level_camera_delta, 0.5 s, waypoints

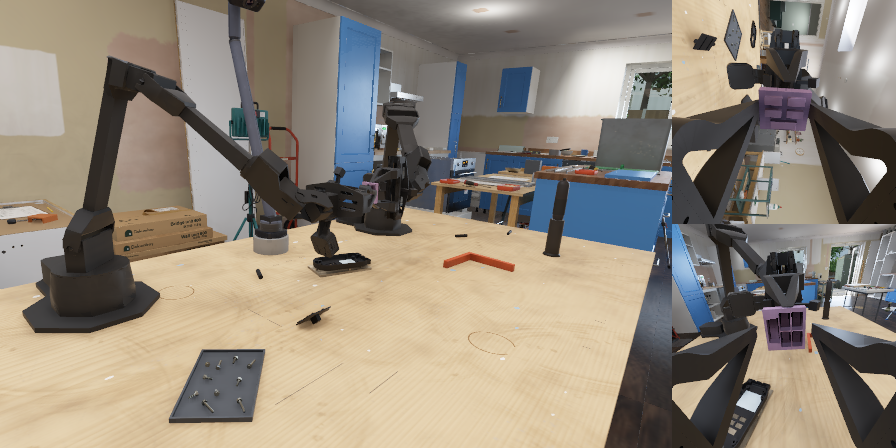R 65 126 831, 65 -1 76, 76 0 -65, 50. L 86 125 853, -66 2 -75, -1 -100 -1, 43. Camera 337, 1 23 97, 100 -4 0

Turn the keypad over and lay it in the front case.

R502498502500500499500 L500500500500500500496
